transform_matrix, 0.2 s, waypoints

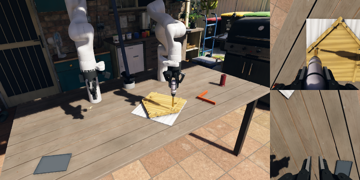R 439 -398 251, 0 0 -100, 94 -33 0, 14. L 521 61 207, 1 1 -100, -87 -50 -1, 32. Camera 1196 -535 641, -80 39 -46, 47 88 -7
right matrix: 0.328 0.945 -0.001 0.439 0.945 -0.328 -0.002 -0.398 -0.003 0.000 -1.000 0.251; gripper: 0.014
left matrix: 0.501 -0.865 0.012 0.521 -0.865 -0.501 0.008 0.061 -0.001 -0.015 -1.000 0.207; gripper: 0.032

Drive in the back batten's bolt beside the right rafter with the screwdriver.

left matrix: 0.502 -0.865 0.012 0.521 -0.865 -0.501 0.008 0.058 -0.001 -0.015 -1.000 0.205; gripper: 0.000
